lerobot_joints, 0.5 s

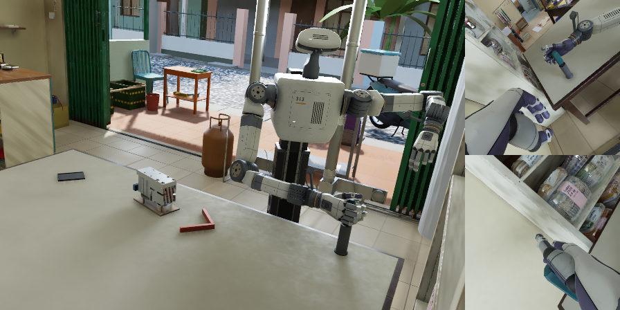R joints 25 7 -37 84 92 -25 20, 568 130 192, -12 99 0, 99 12 2, 0, tips 65 95 80, 23 80 105, 5 84 111, -13 78 106, -32 68 91. L joints 67 101 -63 126 103 -55 -11, 401 369 283, 0 0 -100, -82 57 0, 16, tips 15 -31 124, 23 -62 125, 6 -62 125, -10 -40 66, -21 -39 60. Torso joints 700. Base. Camera 1807 -383 778, -94 4 -34, 1 100 9
{"right_j1.pos": 24.8, "right_j2.pos": 7.5, "right_j3.pos": -36.9, "right_j4.pos": 83.9, "right_j5.pos": 91.8, "right_j6.pos": -25.5, "right_j7.pos": 20.1, "right_grip.pos": 0, "right_thumb_x.pos": 64.8, "right_thumb_y.pos": 95.0, "right_thumb_z.pos": 79.7, "right_index_x.pos": 23.0, "right_index_y.pos": 80.4, "right_index_z.pos": 104.8, "right_middle_x.pos": 4.6, "right_middle_y.pos": 84.3, "right_middle_z.pos": 111.3, "right_ring_x.pos": -13.1, "right_ring_y.pos": 78.1, "right_ring_z.pos": 105.8, "right_little_x.pos": -31.8, "right_little_y.pos": 68.2, "right_little_z.pos": 91.2, "left_j1.pos": 67.3, "left_j2.pos": 101.3, "left_j3.pos": -62.6, "left_j4.pos": 125.9, "left_j5.pos": 103.2, "left_j6.pos": -55.2, "left_j7.pos": -11.3, "left_grip.pos": 17, "left_thumb_x.pos": 15.4, "left_thumb_y.pos": -31.1, "left_thumb_z.pos": 124.4, "left_index_x.pos": 23.4, "left_index_y.pos": -61.9, "left_index_z.pos": 125.2, "left_middle_x.pos": 6.4, "left_middle_y.pos": -62.2, "left_middle_z.pos": 125.4, "left_ring_x.pos": -9.9, "left_ring_y.pos": -40.1, "left_ring_z.pos": 66.0, "left_little_x.pos": -21.0, "left_little_y.pos": -39.5, "left_little_z.pos": 59.9, "t1.pos": 699.8, "forward.pos": 0.0, "left.pos": 0.0, "turn_left.pos": 0.0}

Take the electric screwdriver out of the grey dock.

{"right_j1.pos": 24.3, "right_j2.pos": 10.3, "right_j3.pos": -41.0, "right_j4.pos": 87.5, "right_j5.pos": 91.2, "right_j6.pos": -21.5, "right_j7.pos": 23.2, "right_grip.pos": 0, "right_thumb_x.pos": 64.5, "right_thumb_y.pos": 95.1, "right_thumb_z.pos": 79.8, "right_index_x.pos": 22.5, "right_index_y.pos": 80.0, "right_index_z.pos": 104.9, "right_middle_x.pos": 4.6, "right_middle_y.pos": 83.7, "right_middle_z.pos": 111.4, "right_ring_x.pos": -13.0, "right_ring_y.pos": 77.6, "right_ring_z.pos": 105.5, "right_little_x.pos": -31.8, "right_little_y.pos": 68.0, "right_little_z.pos": 91.0, "left_j1.pos": 67.2, "left_j2.pos": 101.3, "left_j3.pos": -62.6, "left_j4.pos": 126.0, "left_j5.pos": 103.1, "left_j6.pos": -55.1, "left_j7.pos": -11.3, "left_grip.pos": 17, "left_thumb_x.pos": 15.2, "left_thumb_y.pos": -30.5, "left_thumb_z.pos": 124.3, "left_index_x.pos": 23.4, "left_index_y.pos": -61.8, "left_index_z.pos": 125.2, "left_middle_x.pos": 6.4, "left_middle_y.pos": -61.9, "left_middle_z.pos": 125.4, "left_ring_x.pos": -9.9, "left_ring_y.pos": -40.2, "left_ring_z.pos": 66.2, "left_little_x.pos": -21.0, "left_little_y.pos": -39.5, "left_little_z.pos": 60.0, "t1.pos": 700.5, "forward.pos": -0.1, "left.pos": -0.2, "turn_left.pos": 0.0}
